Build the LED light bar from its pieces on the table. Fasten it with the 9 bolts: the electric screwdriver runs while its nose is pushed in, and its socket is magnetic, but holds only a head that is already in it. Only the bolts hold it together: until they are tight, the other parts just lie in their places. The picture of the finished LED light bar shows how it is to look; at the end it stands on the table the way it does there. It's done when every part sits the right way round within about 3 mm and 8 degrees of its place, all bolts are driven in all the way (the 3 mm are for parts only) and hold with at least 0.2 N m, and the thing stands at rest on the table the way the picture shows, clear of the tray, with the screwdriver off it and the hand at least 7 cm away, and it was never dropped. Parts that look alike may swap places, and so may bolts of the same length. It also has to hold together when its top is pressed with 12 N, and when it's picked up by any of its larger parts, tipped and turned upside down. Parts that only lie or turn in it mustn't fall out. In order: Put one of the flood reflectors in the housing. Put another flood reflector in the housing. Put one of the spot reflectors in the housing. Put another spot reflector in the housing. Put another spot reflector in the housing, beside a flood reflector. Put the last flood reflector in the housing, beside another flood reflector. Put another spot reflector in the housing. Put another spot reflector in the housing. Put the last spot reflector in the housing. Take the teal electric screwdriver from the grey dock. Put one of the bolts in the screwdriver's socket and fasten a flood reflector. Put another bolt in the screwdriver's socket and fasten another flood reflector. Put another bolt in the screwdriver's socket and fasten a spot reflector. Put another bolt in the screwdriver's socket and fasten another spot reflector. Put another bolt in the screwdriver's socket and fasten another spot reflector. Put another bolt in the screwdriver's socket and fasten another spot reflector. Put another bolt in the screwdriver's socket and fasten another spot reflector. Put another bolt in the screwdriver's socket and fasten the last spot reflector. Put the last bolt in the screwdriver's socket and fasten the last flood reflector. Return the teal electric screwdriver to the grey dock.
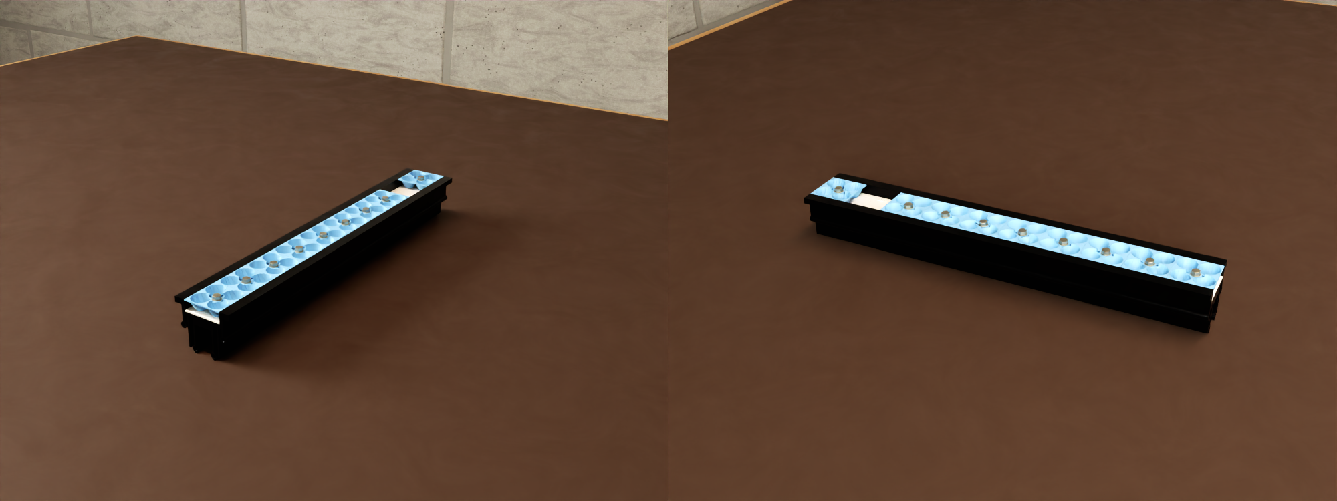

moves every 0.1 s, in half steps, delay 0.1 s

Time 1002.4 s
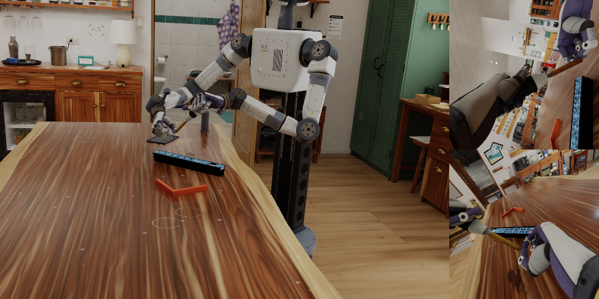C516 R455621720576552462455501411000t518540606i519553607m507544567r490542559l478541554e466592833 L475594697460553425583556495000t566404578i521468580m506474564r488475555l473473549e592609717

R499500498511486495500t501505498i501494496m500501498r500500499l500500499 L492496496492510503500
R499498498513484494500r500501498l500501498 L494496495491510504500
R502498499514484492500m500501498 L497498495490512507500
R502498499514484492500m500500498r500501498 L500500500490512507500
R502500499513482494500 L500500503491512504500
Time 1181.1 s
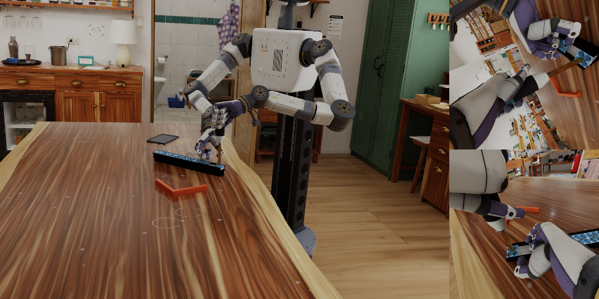C516 R497629667543571444420501440021t517522606i517572607m506543574r490540566l479539560e472587788 L497595648467540414591488460000t566404578i521468580m506473564r489475555l473472548e615584682

hold
hold
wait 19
L500500500
L500504500
L500508500
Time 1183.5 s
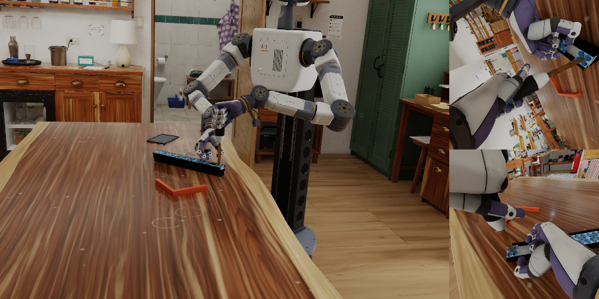C516 R497629667543571444420501440021t517522606i517572607m506543574r490540566l479539560e472587788 L497595648467540414591489460000t566404578i521468580m506473564r489475555l473472548e615584682

L500510500
L500510500
L499510498
hold
hold
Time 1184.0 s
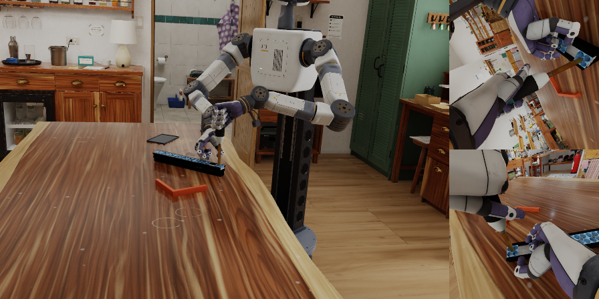C516 R498629667543571444420501440021t517522606i517572607m506543574r490540566l479539560e472587788 L497596648467541415591489460000t566404578i521468580m505473564r488475555l473472548e615584682

hold
L499510498
hold
hold
hold
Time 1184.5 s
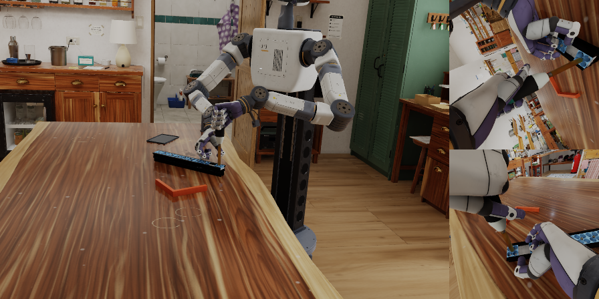C516 R498629667543571444420501440021t517522606i517572607m506543574r490540566l479539560e472587788 L497596648467541415591489460000t566404578i521468580m505473564r488475555l473472548e615584682

hold
hold
L500510500
hold
hold
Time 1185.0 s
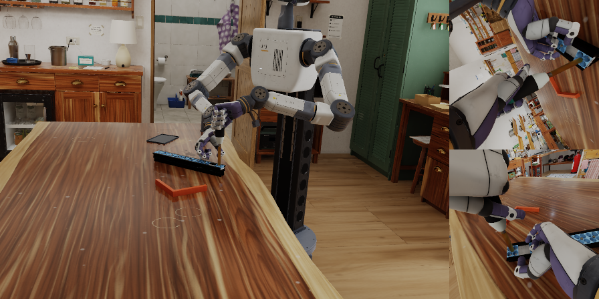C516 R498629667543571444420501440021t517522606i517572607m506543574r490540566l479539560e472587788 L497596648467541415591489460000t566404578i521468580m505473564r488475555l473472548e615584682

hold
hold
hold
L500510500
hold
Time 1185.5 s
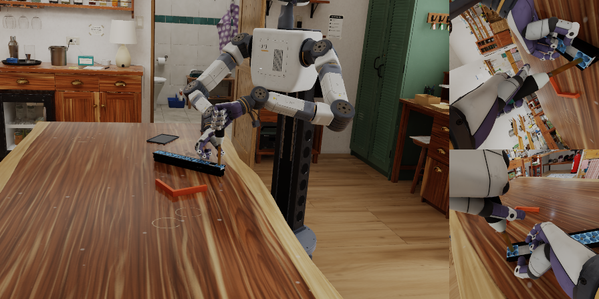C516 R498629667543571444420501440021t517522606i517572607m506543574r490540566l479539560e472587788 L497596648467541415591489460000t566404578i521468580m505473564r488475555l473472548e615584682

hold
hold
hold
hold
L500510500
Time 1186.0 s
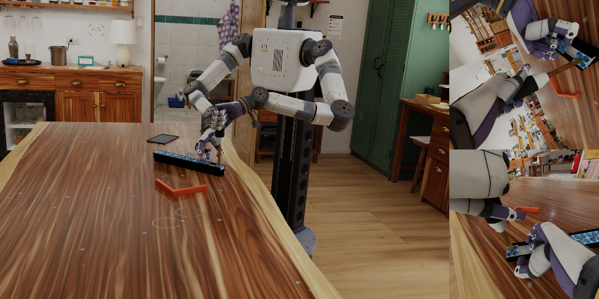C516 R498629667543571444420501440021t517522606i517572607m506543574r490540566l479539560e472587788 L497597648467541415591489460000t566404578i521468580m505473564r488475555l473472548e615584682

hold
hold
hold
hold
L499510498
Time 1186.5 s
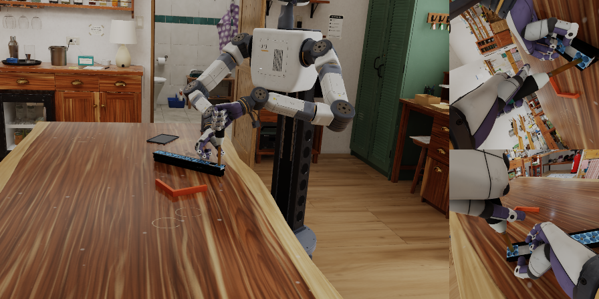C516 R498629667543571444420501440021t517522606i517572607m506543574r490540566l479539560e472587788 L497597648467541415591489460000t566404578i521468580m505473564r488475555l473472548e615584682

hold
hold
hold
L500510500
hold
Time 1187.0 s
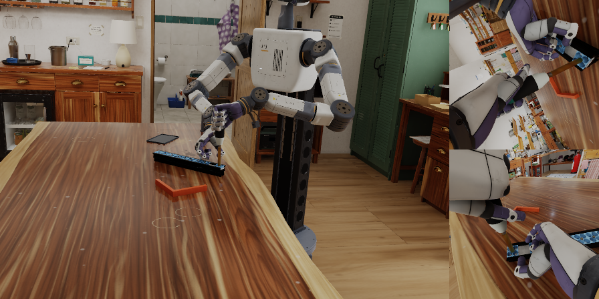C516 R498629667543571444420501440021t517522606i517572607m506543574r490540566l479539560e472587788 L497597648467541415591489460000t566404578i521468580m505473564r488475555l473472548e615584682

hold
hold
hold
L500510500
hold
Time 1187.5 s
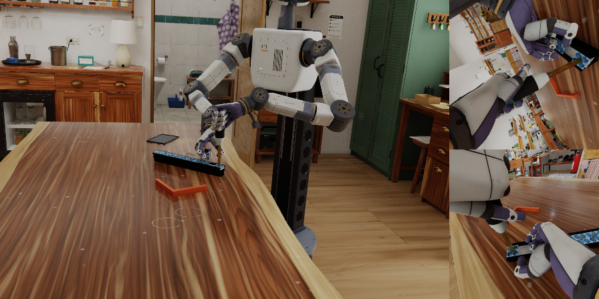C516 R498629667543571444420501440021t517522606i517572607m506543574r490540566l479539560e472587788 L497597648468541415591489460000t566404578i521468580m505474564r488475555l473472548e615584682

hold
hold
hold
hold
Le504498499
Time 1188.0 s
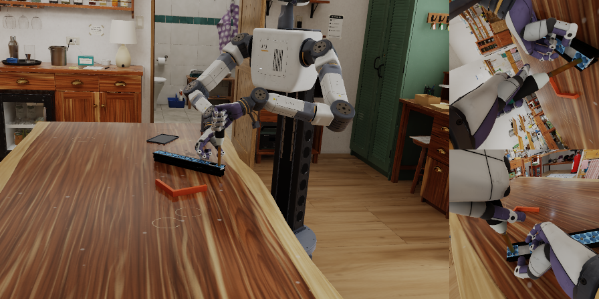C516 R498629667543571444420501440021t517522606i517572607m506543574r490540566l479539560e472587788 L497597648467541415591489460000t566404578i521468580m505474564r488475555l473472548e615584682

hold
hold
hold
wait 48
R498500501
R495500503 L502506499
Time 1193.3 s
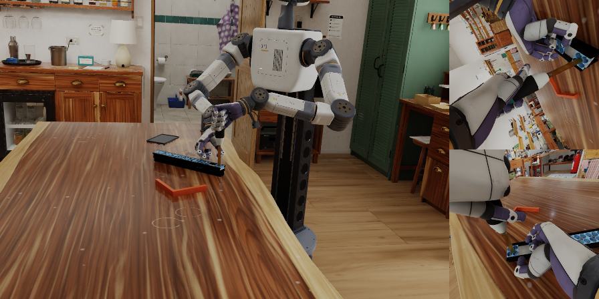C516 R498629667543571444420501440021t517522606i517572607m506543574r490540566l479539560e472587788 L497597648467541415591489460000t566404578i521468580m505473564r488475555l473472548e615584682

R490498507 L500502500
R487498509 L497500502498500497500
R485496513 L489502508493500490500
R481494518 L478504513488500484500
R476492522 L470504516488500479500
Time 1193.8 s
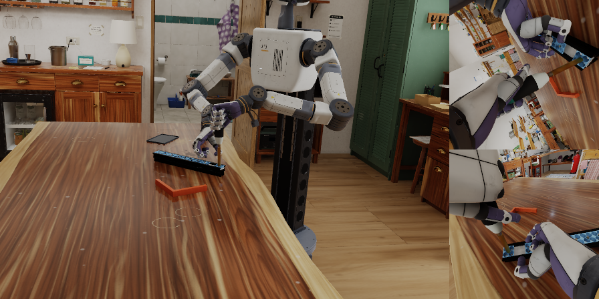C516 R495628669543571444420501440021t517522606i517572607m506543574r490540566l479539560e470587790 L496597649469540414590484460000t566404578i521468580m505473564r488475555l473472548e613583681

R473490524 L468506518487500478500
R471488525e471484525 L468506518485500476500
R473490527 L468508518485500476500
R471492525 L470510516487500478500
R473494524 L470512516487500478500
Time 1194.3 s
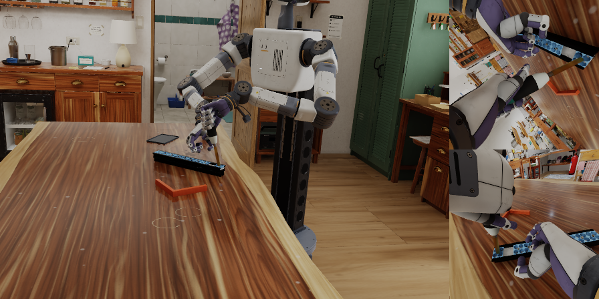C516 R488626676543570444420501440021t517522606i517572607m506543574r490540566l479539560e464584797 L488598653477535409584461463000t566404578i521468580m505473564r488475555l473472548e600582681

R473492524 L475510513489500481500
R471492525 L479506512491500484500
R473490524 L489498508494500492500
R476490522 L495488506
R481492518 L498474504
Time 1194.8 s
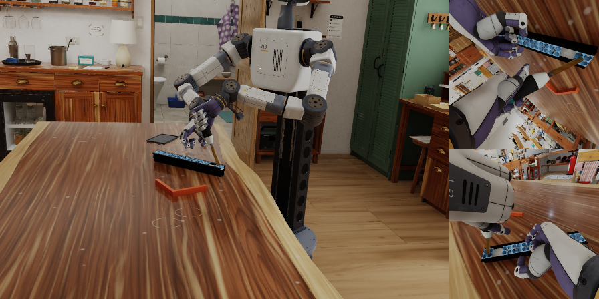C516 R481624682543571444420501440021t517522606i517572607m506543574r490540566l479539560e460582804 L483599656481530407578446467000t566404578i521468580m506473564r489475555l473472548e589580682

R486494515 L498462504
R490496510 L500464503
R492496506 L498474501
L500486500
hold
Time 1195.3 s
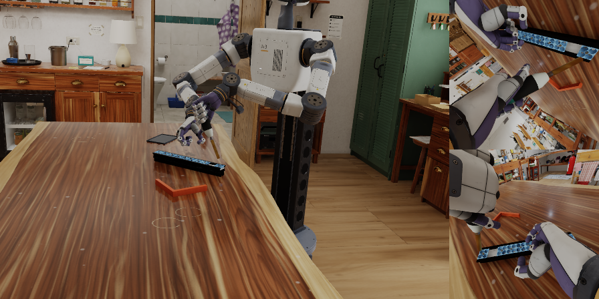C516 R477622685543570444420501440021t517522606i517572607m506543574r490540566l479539560e457580808 L483592657481530407578447467000t566404578i521468580m506473564r489475555l473472548e588578681

hold
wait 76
R496494508502500503500e491488504
R487488516502500506500
R473476534504500512500 L500498500
R462470549508500519500
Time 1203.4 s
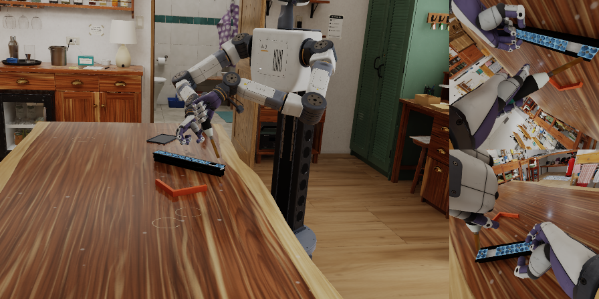C516 R476621686542572444420499440021t517522606i517572607m506543574r490540566l479539560e456578809 L483592657481530407578447467000t566404578i521468580m506473564r489475555l473472548e587578680

R451460562509500523500e466454549 L501496502
R446458568510500525500 L500496503
R443456572510500525500 L498496501
R446456575510500525500 L498496501
R443456572510502525500e478450562 L500494500
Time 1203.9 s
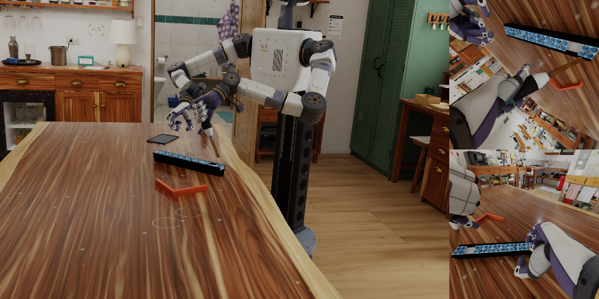C516 R462611704524584451422487439021t517522606i517572607m506543574r490540566l479539560e447566825 L482591657481530407578447467000t566404578i521468580m506473564r489475555l473472548e587578680

R441456572511502526500 L501492502
R441456569510500525500 L501492502
R441454569510500525500 L500492500
R442454571510500525500 L500492500
R444452569510500525500e502450562 L500492500
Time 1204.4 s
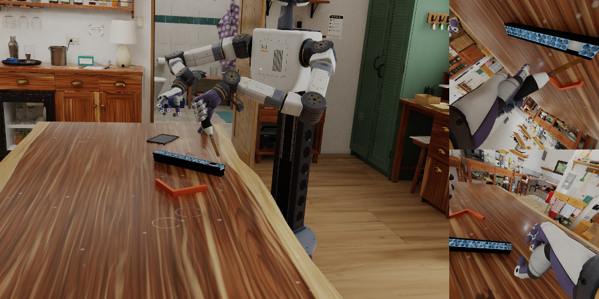C516 R447601721506591458425476439021t517522606i517572607m506543574r490540566l479539560e445556838 L482590657481530407578447467000t566404578i521468580m506473564r489475555l473472548e587577680

R447454567511500526500 L500494500
R447454567510502527500 L500494500
R449460566509502526500 L501496502
R447462567510500525500
R447462570510500525500 L501496502
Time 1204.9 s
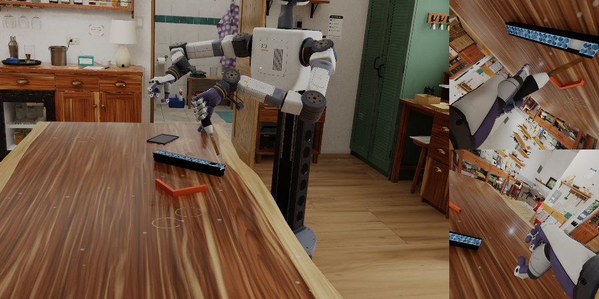C516 R432589739484593466431465437021t517522606i517572607m506543574r490540566l479539560e447545854 L482589657481530407578447467000t566404578i521468580m506473564r489475555l473472548e587576680

R449460570510500525500 L501496502
R451458569510502525500
R452462564509502523500 L500496500
R460472551506500518500 L500496500
R472484533504500512500 L500496500
